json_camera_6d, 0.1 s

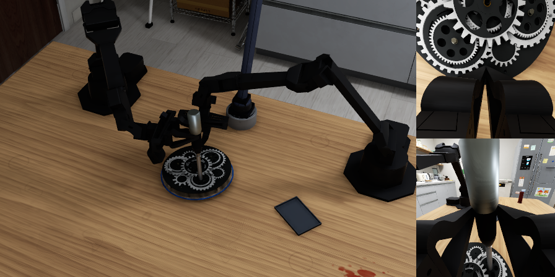R -33 -10 1535, 97 13 -21, -25 60 -76, 29. L -24 24 1729, -10 88 47, -98 -15 8, 0. Camera 1231, -1 -73 -68
{"right": {"position": [-0.033, -0.010, 1.535], "rotation": [-0.026, -0.789, -0.614, -0.249, 0.599, -0.761], "gripper": 0.029}, "left": {"position": [-0.024, 0.024, 1.729], "rotation": [-0.144, 0.452, -0.880, -0.985, -0.154, 0.082], "gripper": 0.000}}

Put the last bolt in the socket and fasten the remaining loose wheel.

{"right": {"position": [-0.035, -0.010, 1.534], "rotation": [-0.030, -0.791, -0.611, -0.254, 0.597, -0.761], "gripper": 0.019}, "left": {"position": [-0.024, 0.024, 1.728], "rotation": [-0.143, 0.452, -0.881, -0.985, -0.152, 0.082], "gripper": 0.000}}
